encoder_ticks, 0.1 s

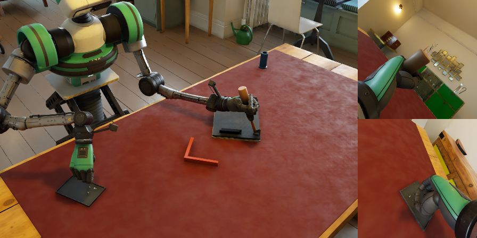R joints 42 54 -46 116 24 -93 84, 508 -276 800, 0 0 -100, 77 -63 0, 0, tips 17 40 106, 20 50 107, 6 45 64, -11 42 57, -22 41 52. L joints 30 3 16 77 -39 15 118, 708 328 939, 86 -48 15, -42 -85 -32, 0, tips 14 -49 121, 23 -43 123, 5 -46 123, -9 -33 64, -21 -36 65. Torso joints 206. Base. Camera 1409 -653 1720, -62 54 -58, 66 75 0
2531,2667,1526,3369,2315,985,2999,0,17,40,106,20,50,107,6,45,64,-11,42,57,-22,41,52,2385,2080,2232,2921,1606,2213,3392,0,14,-49,121,23,-43,123,5,-46,123,-9,-33,64,-21,-36,65,206,0,0,2048

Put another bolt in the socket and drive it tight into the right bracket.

2531,2667,1526,3369,2315,986,2999,0,20,57,96,23,36,97,6,44,64,-11,42,56,-21,41,52,2383,2050,2263,2917,1602,2272,3348,0,9,-63,114,18,-32,117,5,-34,115,-9,-37,60,-21,-39,59,206,0,0,2048
